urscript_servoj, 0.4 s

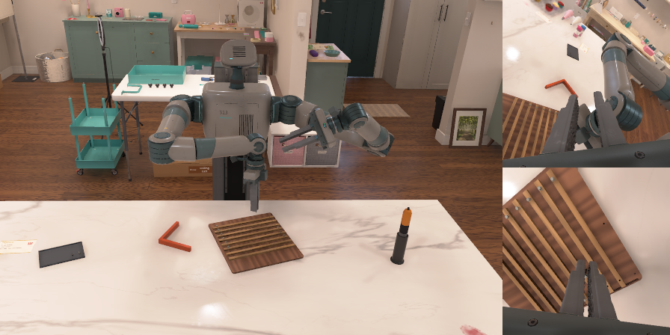R joints 91 9 -90 112 -97 91 -143, 491 67 848, 12 0 -99, -91 41 -11, 6. L joints 78 53 -46 102 -49 73 9, 563 157 1149, -1 -91 -42, -70 -29 65, 24. Torso joints 588. Base. Camera 1974 -41 1775, -89 5 -45, 5 100 3
servoj([1.5829, 0.1495, -1.5748, 1.9497, -1.6884, 1.5867, -2.5010]) # right
rq_move(243) # right
servoj([1.3627, 0.9271, -0.8064, 1.7839, -0.8512, 1.2724, 0.1500]) # left
rq_move(206) # left
set_torso([0.588])
set_base([0.000, 0.000, 0.0000])

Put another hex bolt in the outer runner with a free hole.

servoj([1.5439, -0.0005, -1.6101, 1.8618, -1.6589, 1.5724, -2.7753]) # right
rq_move(254) # right
servoj([1.3623, 0.9260, -0.8065, 1.7843, -0.8513, 1.2705, 0.1504]) # left
set_base([0.000, 0.000, -0.0003])
